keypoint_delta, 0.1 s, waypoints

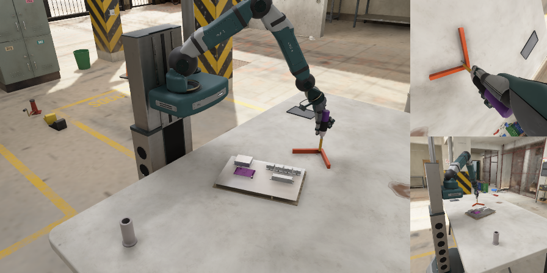R 514 670 1272, 67 50 -54, 9 67 74, 0, tips 73 91 79, 22 55 87, 5 44 73. Base. Camera 815, -2 48 88, 100 4 0

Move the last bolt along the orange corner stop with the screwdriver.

R499497501501503501500503501t491505501i500498495m500501495 B500500500
